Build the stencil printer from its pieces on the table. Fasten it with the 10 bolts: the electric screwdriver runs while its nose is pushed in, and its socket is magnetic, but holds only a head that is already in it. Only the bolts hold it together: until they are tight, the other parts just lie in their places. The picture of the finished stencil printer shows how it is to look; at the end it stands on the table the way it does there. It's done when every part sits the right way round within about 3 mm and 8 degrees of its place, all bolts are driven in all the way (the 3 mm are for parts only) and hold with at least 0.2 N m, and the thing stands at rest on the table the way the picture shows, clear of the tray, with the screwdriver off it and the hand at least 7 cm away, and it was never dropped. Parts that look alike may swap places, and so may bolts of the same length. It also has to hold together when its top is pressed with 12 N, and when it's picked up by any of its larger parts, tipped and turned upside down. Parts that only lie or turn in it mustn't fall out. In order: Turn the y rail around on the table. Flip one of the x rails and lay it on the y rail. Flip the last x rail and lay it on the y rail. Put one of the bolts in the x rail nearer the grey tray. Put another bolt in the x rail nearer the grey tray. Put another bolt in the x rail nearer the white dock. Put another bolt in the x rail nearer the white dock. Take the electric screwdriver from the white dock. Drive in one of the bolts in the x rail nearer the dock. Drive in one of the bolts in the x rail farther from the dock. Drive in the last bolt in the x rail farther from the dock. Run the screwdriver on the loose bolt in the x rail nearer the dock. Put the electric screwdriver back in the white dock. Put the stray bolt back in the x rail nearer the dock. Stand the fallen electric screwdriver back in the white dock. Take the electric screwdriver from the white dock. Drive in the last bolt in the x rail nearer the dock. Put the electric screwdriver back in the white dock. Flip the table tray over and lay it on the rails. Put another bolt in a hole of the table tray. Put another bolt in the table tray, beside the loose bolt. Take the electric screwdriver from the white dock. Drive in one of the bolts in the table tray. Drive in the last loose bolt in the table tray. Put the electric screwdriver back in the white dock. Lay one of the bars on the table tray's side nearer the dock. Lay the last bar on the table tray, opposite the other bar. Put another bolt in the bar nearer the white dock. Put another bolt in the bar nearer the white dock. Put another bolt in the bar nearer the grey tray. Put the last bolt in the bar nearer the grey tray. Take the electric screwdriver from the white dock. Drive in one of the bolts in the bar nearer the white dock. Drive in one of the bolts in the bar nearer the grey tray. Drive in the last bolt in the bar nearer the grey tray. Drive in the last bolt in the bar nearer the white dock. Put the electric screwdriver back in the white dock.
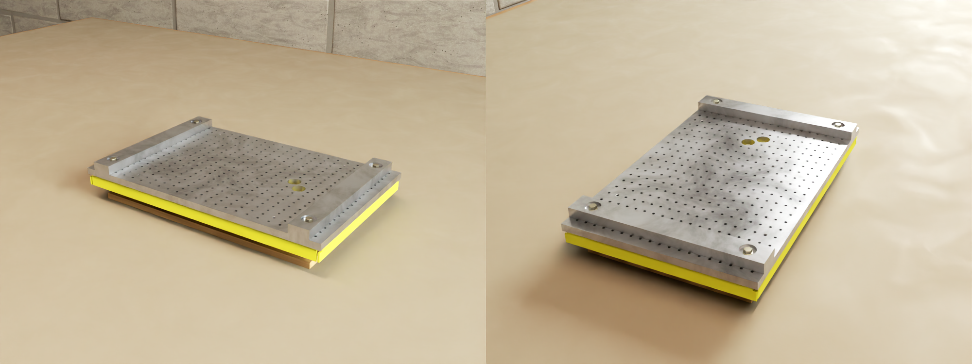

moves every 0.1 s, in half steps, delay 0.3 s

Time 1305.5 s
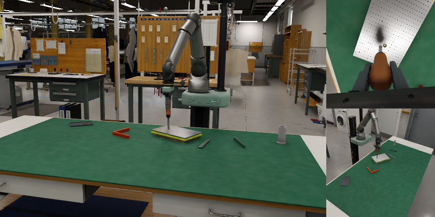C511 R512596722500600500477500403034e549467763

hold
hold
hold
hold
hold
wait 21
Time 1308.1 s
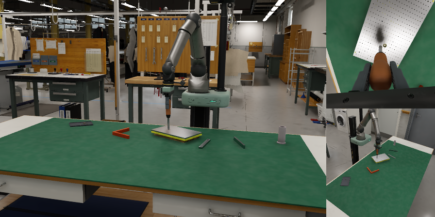C511 R512596722500600500477500403034e549467763

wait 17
R502508500
R502506500
R500502500
R500498500
R502498500500496500500
R501500502500492500500
R500502502500492498500
R500500502500494498500
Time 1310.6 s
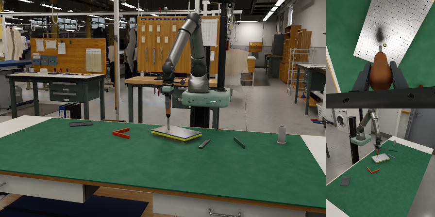C511 R512595722501600500477500403034e550466764

R502498500500494500500
hold
R500496500
R500494500
R500492500
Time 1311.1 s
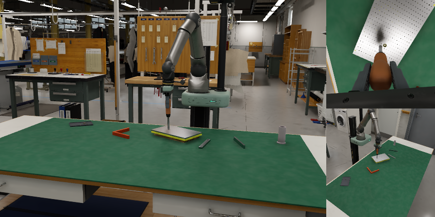C511 R512595722500600500483500401034e549466765

hold
R500494500
hold
hold
hold
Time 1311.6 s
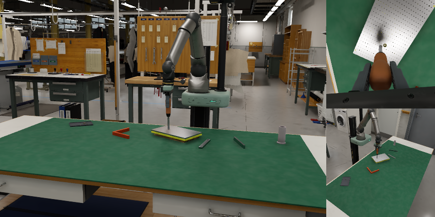C511 R512594722501600500484500401034e549466765

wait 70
R500496500
R500494500
R500490500
R502486500
R502478500
R500474500
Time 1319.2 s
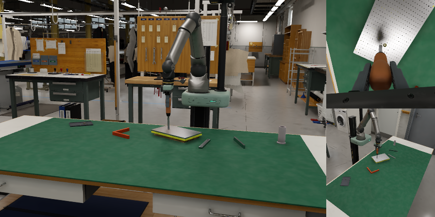C511 R512593722501600500484500401034e550465765

R498476500
R498482500
R500488500
hold
hold
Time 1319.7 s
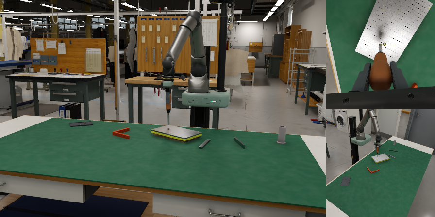C511 R512588722501600500484500401034e551463769

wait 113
R509498498
R520498494
R540496489
R561494486500502500500
R582492482
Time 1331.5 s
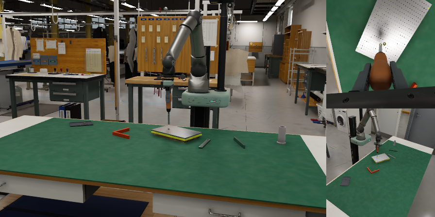C511 R512587721501600500484500401034e552462769

R593490479
R596488475502502500500
R595486473
R595486471
R595488471
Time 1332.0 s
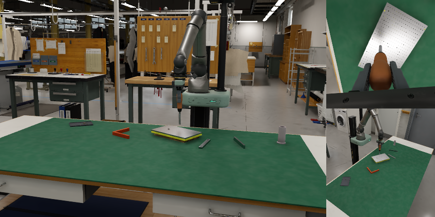C511 R531586717500600500483500401034e561460771

R599486472500502500500
R599484472
R599484474
R598484476500502500500
R598484476
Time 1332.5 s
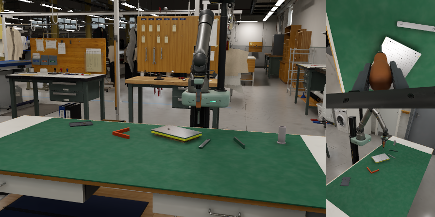C511 R555583710500600501482501402034e572460772

R597484473
R597486473
R598486476500502502500
R600484476
R600484476
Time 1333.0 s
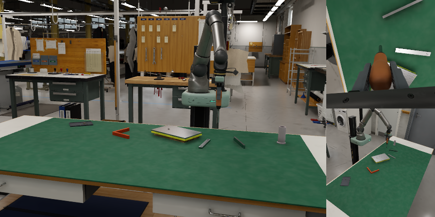C511 R586578702500600501480501402034e583462771

R598486476
R600488478500502500500
R600490476
R601488474498502500500
R599488472
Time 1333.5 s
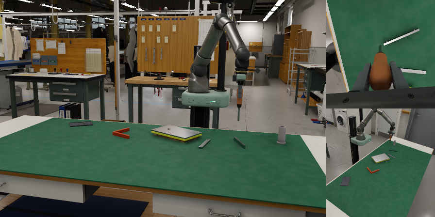C511 R614574696499600501479501402034e594467768

R597490472500502500500
R594492475
R591492478
R585494481
R574500481
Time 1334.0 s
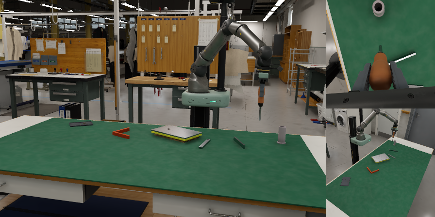C511 R642571688498600501477501403034e608477763

R564506482
R551510485
R533520489
R518532492
R507544497
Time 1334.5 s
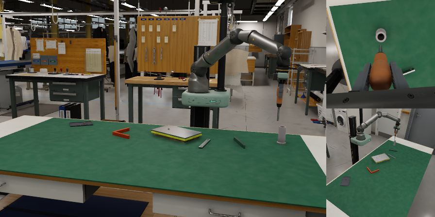C511 R664571683498600501477501403034e619491756

R500550500
R498556501
R498560500
R498558500
R498550500
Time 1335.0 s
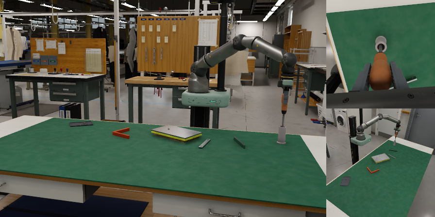C511 R669581681498600501477501403034e622499753

R500538500
R500528500
R500518500
R502514500
R502508500
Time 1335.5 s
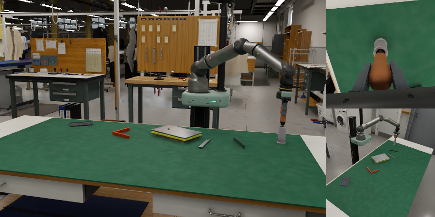C511 R669596681498600501477501403034e624505751

R502504500
hold
hold
hold
hold
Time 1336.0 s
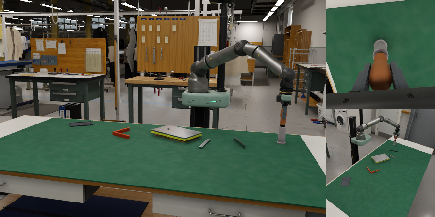C511 R669600681498600501477501403034e625507750

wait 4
R500500500500500500524
hold
hold
hold
R500496500
R500486500
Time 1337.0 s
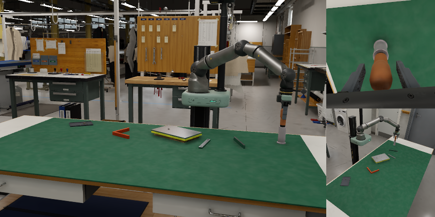C511 R669600681498600501477500403058e625507751

R500470502
R500448502
R500432502
R498426500
R498434500
R500454498
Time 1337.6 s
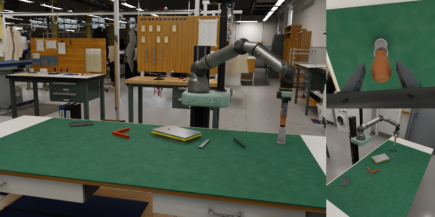C511 R669593681498600501477500403058e624503752

R500474498
R500490500
hold
R500500500
hold
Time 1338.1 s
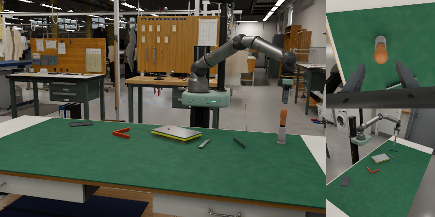C511 R669578681498600501477500403058e622498754

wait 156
R496498499500498500500
R492496500500496500503
R484492500500490500500
R475490500500484500494
R465486502500478498500
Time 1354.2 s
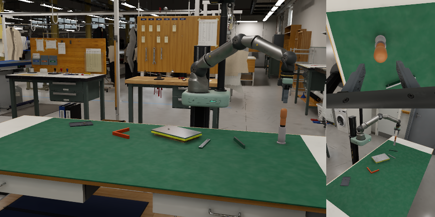C511 R668578681498600501478500402059e622497754

R456488504502472499496
R448488502502468500500
R442490501500466500500
R437494504500464498500
R436496503502464500496
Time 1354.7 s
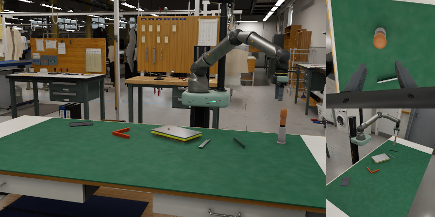C511 R659575682499600501499501400053e617491755

R436498503502464500500
R437498504500464500500
R436498503500464500500
R436498503500464498496
R436500503502464499500
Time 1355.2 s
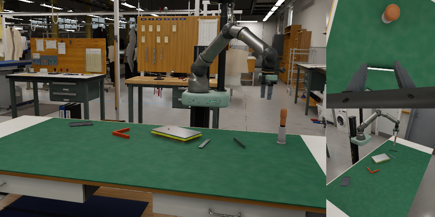C511 R641573682499600501533501406049e606481756

R437502504502464500500
R446510504500466500500
R454518504500466500496
R460528503500464500500
R469538501500464500500
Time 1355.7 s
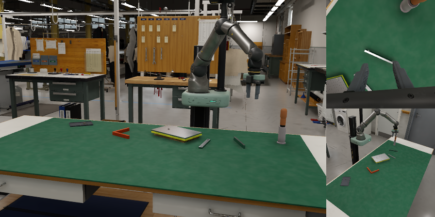C511 R623574683499600501564501423045e595475757

R475548500500464500500
R481556502500464500496
R485558501500464500500
R485558501500466500500
R485562501500466498500
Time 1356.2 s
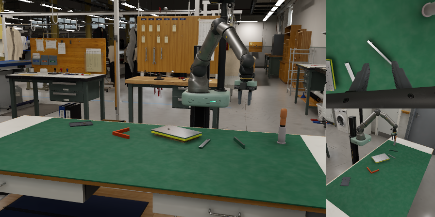C511 R614584683499600500586501450037e588475754

R485564501500464498496
R485564501500464500500
R485562501500466500500
R486560499500470500500
R488562497500474500497
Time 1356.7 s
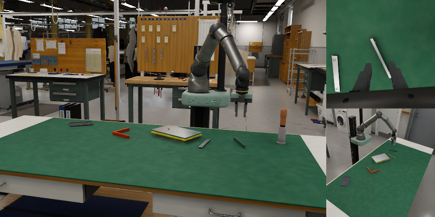C511 R610602683500600500598500482033e585481747

R494560499500478500500
R497554497498484500500
R497544497498490500500
R497536497
R501524496500498500500
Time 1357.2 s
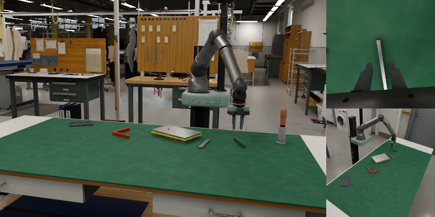C511 R607619683499600500600501508030e583491739

R502514499
R502506499
hold
hold
hold
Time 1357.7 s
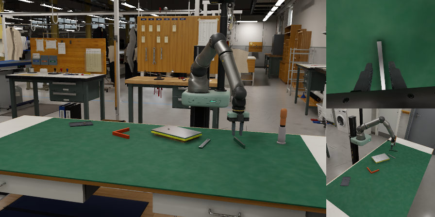C511 R607626682500600500599500512030e584497735

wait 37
R500502498500500500503
R501504494
R500510490500500500489
R502516482
R503518478500500500491
R504520484
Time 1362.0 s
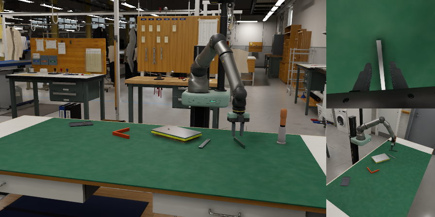C511 R607627681500600500599500512033e584498734

R502516490
R501510494
R500506498
hold
hold
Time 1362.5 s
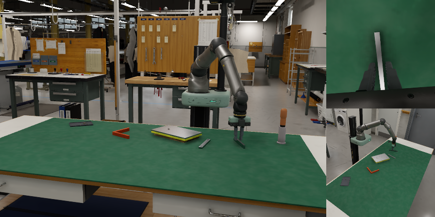C511 R608632677500600500599500512019e585504731

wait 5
R500500500500500500497
hold
R500500500500500500497
hold
R500500500500500500497
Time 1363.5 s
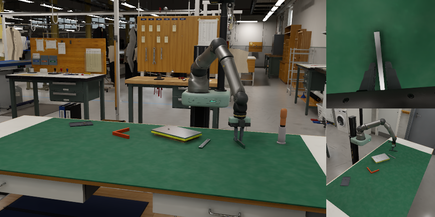C511 R608632677500600500599500512016e585504731

hold
R500500500500500500497
hold
hold
hold
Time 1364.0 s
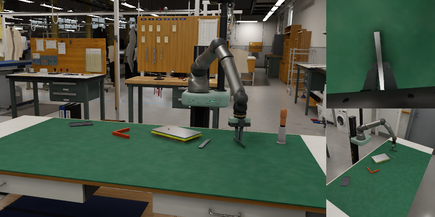C511 R608632677500600500599500512009e585504731

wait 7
R500500500501500496500
R500500500500500490500
R498500501502500484500
R496500501504498476500
R494500499503500470500
R494500499503500468500
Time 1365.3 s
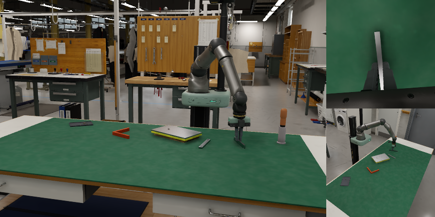C511 R608632677503600500599497512008e582504731

R496500501503500470500
R496500501503500470500
R496502501503500468500
R494502499503500468500
R494502499503500472504
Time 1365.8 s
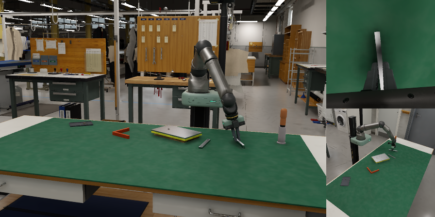C511 R607632677529596503595471512008e560508728

R497500497503500480500
R498500500501500488500
R500500500
R500500500500500498507
hold
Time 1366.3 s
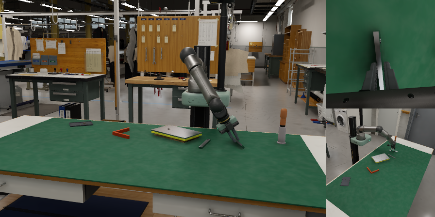C511 R606632677553585506584447510012e540519728

R500500500500500500504
R500500500500500502500
R500500500501500506500
R500502500498500516500
R500504500496500524500
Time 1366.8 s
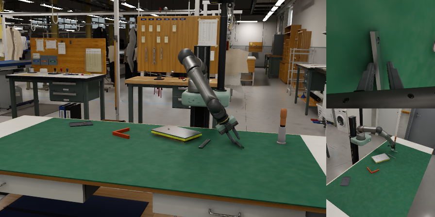C511 R606632677555583506582444510023e538520728

R500506502497500528500
R498506500497500530505e577464497
R500504500497500532500
R500506500497500532500
R498506500497500532500
